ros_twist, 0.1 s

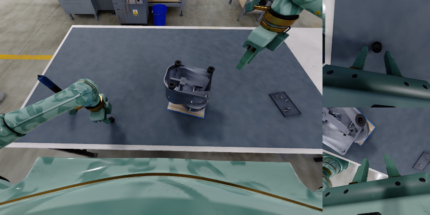R 472 -281 1051, 0 0 -100, 64 -77 0, 38. L 360 263 808, 0 0 -100, 99 17 0, 41. Base. Head 1 62. Camera 130 1 1355, 46 1 -89, 2 -100 0

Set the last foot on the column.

right_twist: {linear: {x: 0.000, y: 0.000, z: 0.000}, angular: {x: 0.00, y: 0.00, z: 0.00}}
right_gripper: {position: 0.038}
left_twist: {linear: {x: 0.008, y: -0.001, z: -0.070}, angular: {x: 0.00, y: 0.00, z: 0.00}}
left_gripper: {position: 0.041}
cmd_vel: {linear: {x: 0.000, y: 0.000}, angular: {z: 0.00}}
head: {pan: 0.00, tilt: 0.00}
